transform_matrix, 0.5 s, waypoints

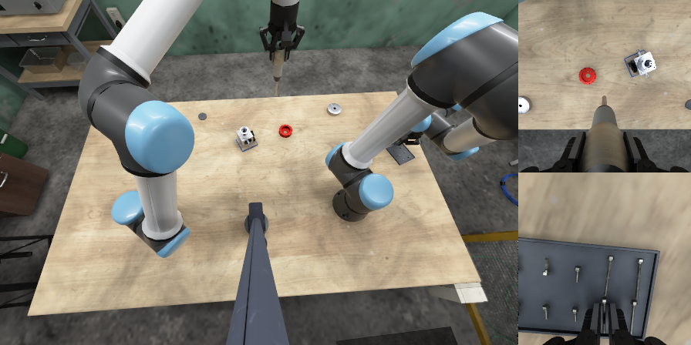R 357 -737 28, 1 1 -100, 89 46 1, 7. L 493 -109 413, 0 0 -100, 0 100 0, 38. Camera -103 -4 839, 38 -2 -92, -6 -100 0
right matrix: -0.457 0.890 0.006 0.357 0.890 0.457 0.009 -0.737 0.006 0.009 -1.000 0.028; gripper: 0.007
left matrix: -1.000 0.002 0.004 0.493 0.002 1.000 0.000 -0.109 -0.004 0.000 -1.000 0.413; gripper: 0.038

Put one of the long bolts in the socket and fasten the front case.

right matrix: -0.449 0.894 0.006 0.357 0.894 0.449 0.009 -0.737 0.006 0.009 -1.000 0.029; gripper: 0.000
left matrix: -1.000 0.003 0.004 0.493 0.003 1.000 0.000 -0.109 -0.004 0.000 -1.000 0.414; gripper: 0.028
